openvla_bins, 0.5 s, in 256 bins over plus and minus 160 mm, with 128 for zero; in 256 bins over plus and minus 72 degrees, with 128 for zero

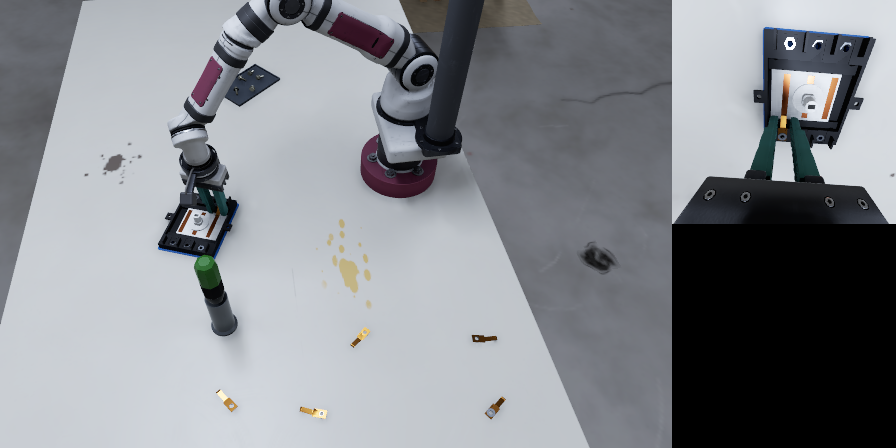R -250 -32 1142, 2 52 85, -97 -19 14, 17. Camera 1661, 1 -62 -78

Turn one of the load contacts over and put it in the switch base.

130 119 113 127 126 124 55
